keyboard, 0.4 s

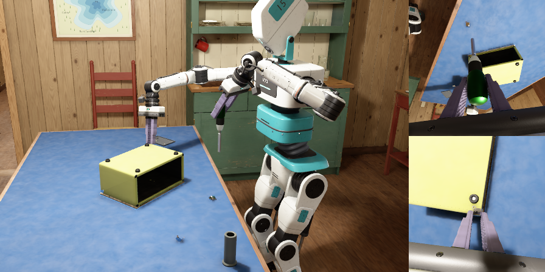R -247 674 1865, -3 96 -28, -81 14 57, 18. L 60 439 1540, -42 83 36, -66 0 -75, 38. Base. Camera 829, 0 33 95, 100 -1 0

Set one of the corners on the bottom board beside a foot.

R> z15 L> x37
